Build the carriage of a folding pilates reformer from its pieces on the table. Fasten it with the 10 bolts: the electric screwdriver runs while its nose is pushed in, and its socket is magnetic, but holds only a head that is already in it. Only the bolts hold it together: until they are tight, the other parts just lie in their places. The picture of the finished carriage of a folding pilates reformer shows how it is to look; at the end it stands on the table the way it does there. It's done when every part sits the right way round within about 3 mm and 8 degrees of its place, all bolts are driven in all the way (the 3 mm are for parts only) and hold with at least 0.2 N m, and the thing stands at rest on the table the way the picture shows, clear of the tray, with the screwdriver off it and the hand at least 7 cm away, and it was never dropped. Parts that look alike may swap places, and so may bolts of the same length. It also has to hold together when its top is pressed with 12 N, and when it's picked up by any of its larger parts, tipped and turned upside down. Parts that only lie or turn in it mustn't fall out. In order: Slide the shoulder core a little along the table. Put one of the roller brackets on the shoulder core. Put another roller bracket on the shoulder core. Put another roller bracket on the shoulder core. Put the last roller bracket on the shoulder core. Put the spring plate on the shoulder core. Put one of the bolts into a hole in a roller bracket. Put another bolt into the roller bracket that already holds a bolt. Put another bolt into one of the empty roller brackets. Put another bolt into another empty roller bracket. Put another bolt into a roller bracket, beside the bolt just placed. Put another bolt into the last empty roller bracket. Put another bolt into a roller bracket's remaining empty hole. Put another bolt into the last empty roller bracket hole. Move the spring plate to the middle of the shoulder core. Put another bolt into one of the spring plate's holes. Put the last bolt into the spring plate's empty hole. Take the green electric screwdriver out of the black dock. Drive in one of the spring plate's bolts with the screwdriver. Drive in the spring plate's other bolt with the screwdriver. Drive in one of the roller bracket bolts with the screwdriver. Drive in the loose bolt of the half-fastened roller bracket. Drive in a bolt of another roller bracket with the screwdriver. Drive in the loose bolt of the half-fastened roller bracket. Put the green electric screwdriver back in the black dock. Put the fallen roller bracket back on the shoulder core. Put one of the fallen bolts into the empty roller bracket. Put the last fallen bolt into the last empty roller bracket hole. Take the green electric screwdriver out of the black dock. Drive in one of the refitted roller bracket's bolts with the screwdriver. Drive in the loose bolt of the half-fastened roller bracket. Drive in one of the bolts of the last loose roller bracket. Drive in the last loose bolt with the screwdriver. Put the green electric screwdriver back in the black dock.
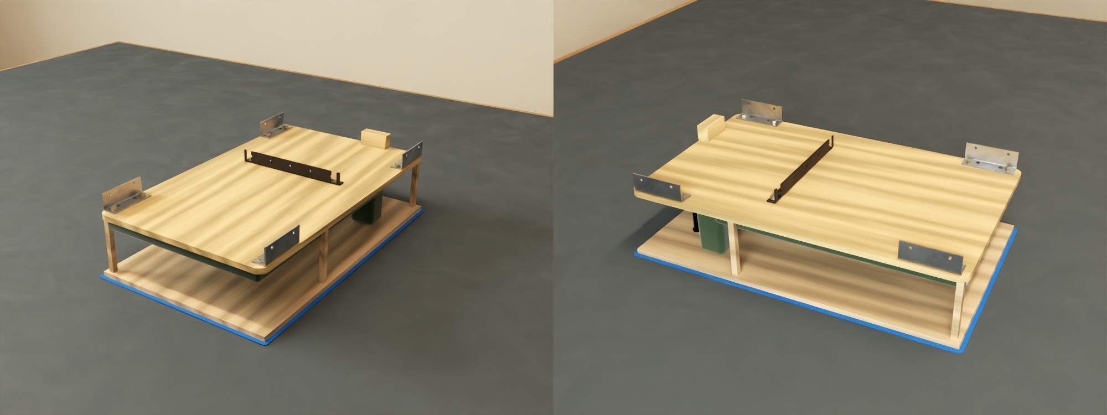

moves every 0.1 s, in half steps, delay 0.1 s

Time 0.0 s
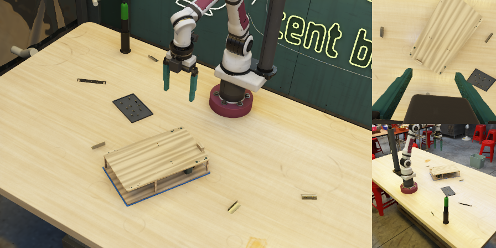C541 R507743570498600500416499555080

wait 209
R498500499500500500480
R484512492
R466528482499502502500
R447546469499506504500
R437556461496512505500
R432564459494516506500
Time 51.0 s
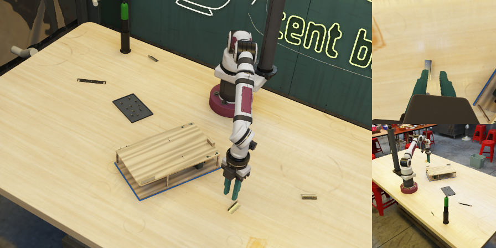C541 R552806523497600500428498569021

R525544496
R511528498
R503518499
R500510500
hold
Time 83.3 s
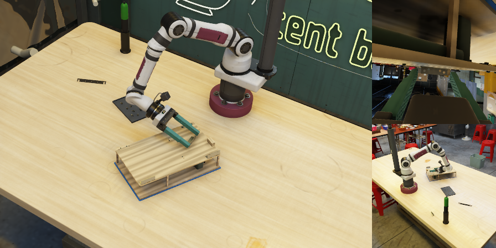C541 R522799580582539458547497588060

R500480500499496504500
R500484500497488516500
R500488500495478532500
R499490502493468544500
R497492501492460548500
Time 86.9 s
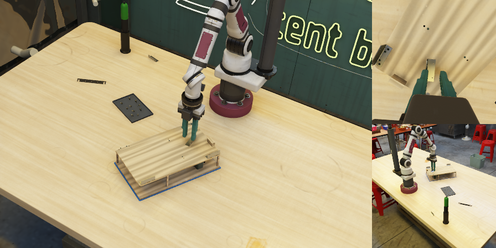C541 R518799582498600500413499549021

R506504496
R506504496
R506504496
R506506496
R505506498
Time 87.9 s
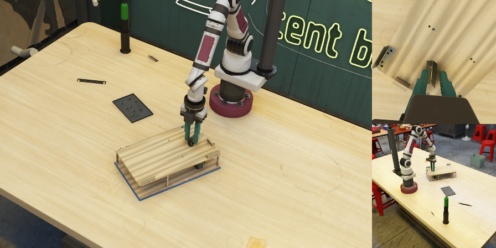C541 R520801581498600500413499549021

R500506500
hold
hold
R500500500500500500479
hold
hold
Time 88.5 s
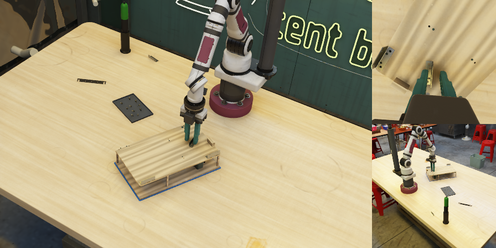C541 R520802581498600500413499549021

hold
hold
hold
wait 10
R500498500
R500496500
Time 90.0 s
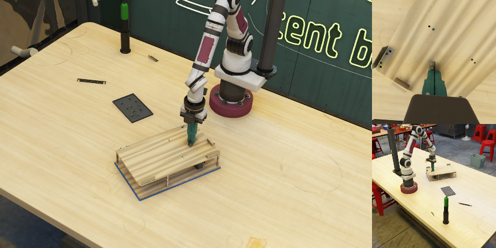C541 R520802581498600499413499549000

R500490500
R500486500
R499484502
R499482504497500501500
R496478518495510502500
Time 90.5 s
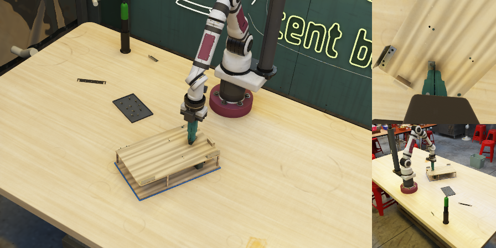C541 R520799581498600499413499549000

R493474538495526502500
R488478557495542502500
R486486571495554502500
R484498575497556501500
R486508571501552498500
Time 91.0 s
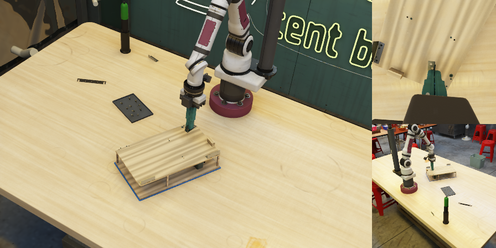C541 R518794593495600495429500571000

R490518552504538495500
R496526528508520494500
R499526510508506496500
R499520504505502498500
R500512500
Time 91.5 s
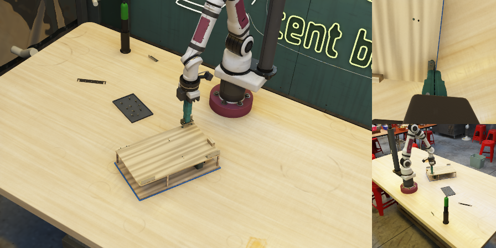C541 R516799604497600499451500587000

R500508500503500499500
hold
R500504500
hold
hold
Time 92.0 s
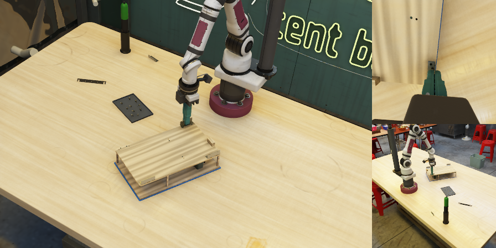C541 R516801604499600500451499587000

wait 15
R500502500
R500504500
R501504503
R501504503
R500504500
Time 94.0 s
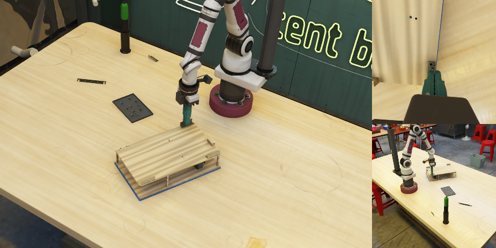C541 R516802604498600500451499587000

R498506499
hold
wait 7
R500502500500500500514
R500502500500500500510
hold
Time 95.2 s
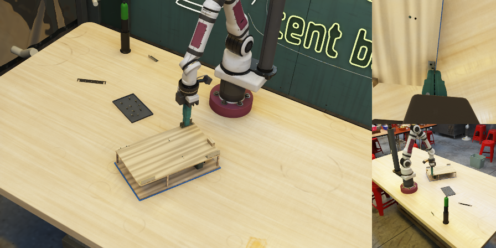C541 R516802604499600500451499587000

hold
hold
R500498500
R500496500
R500490500
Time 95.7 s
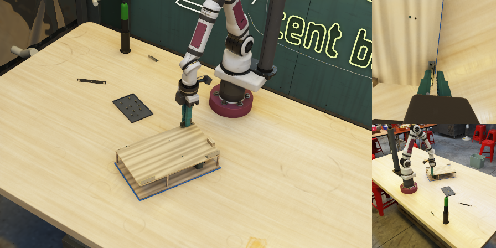C541 R516802604499600500451499587010

R500484500
R500480500
R500482500
R500488500
hold
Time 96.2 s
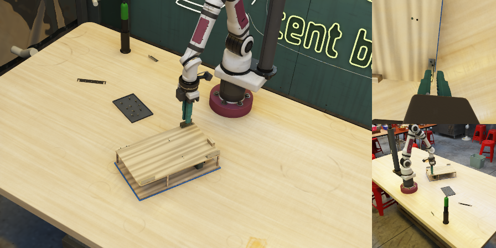C541 R516798604498600500451499587010

hold
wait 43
R499496502499500502500
R500488506497502503500
R496484524497510503511
R486486552500520500500
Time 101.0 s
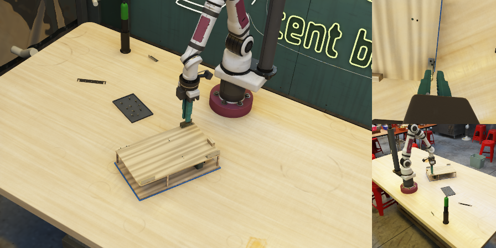C541 R516797604497600499452499588010

R479492577503530499500
R475498595503536497500
R472502603506542496500
R472506603506544494500
R474508603507544492500
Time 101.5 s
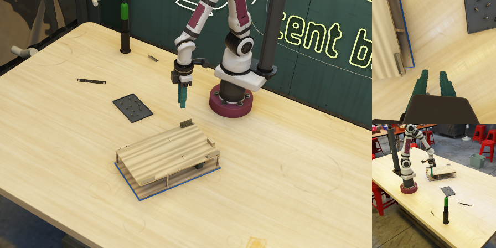C541 R511795624499600499477500597021

R474508605506546494500
R474508605506546494500
R474510603506544496500
R472512603504542495500
R472512603503542497500
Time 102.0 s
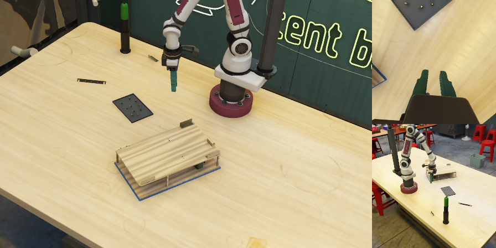C541 R506797647506600500513499599021

R472512603505540498500
R472514603504536499500
R472514603504532501500
R474516603504530501500
R474516605506526502500
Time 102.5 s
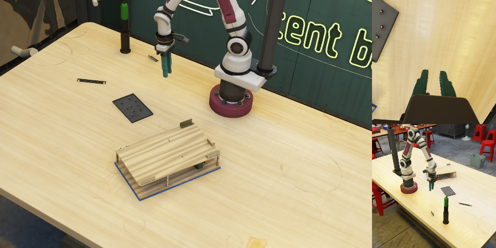C541 R499800675508600497548499588021

R474516605505524504500
R474516603505520504500
R472518603507518505500
R472520605508516507500
R472522605508514507500
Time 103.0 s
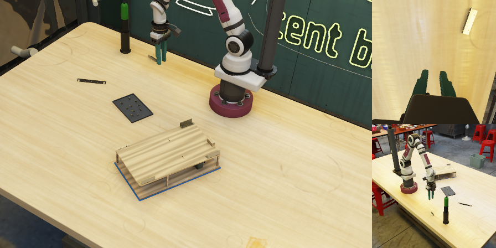C541 R492804701505600497565499576021

R473524601508514507500
R476526593508514507500
R480528574507510505500
R488528547504506501500
R491524525
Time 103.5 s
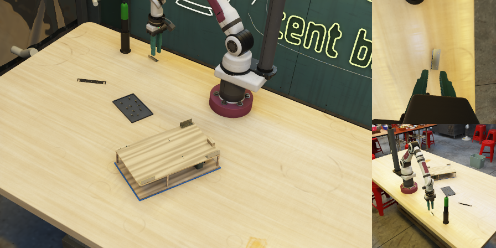C541 R486811725500600501574499568021

R496518511
R499510504
hold
hold
R500500500
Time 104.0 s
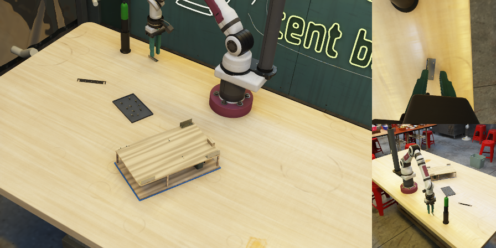C541 R485815728500600502574499567021

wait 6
R500502500
R500506500
R498510499
R498510499
R499506497
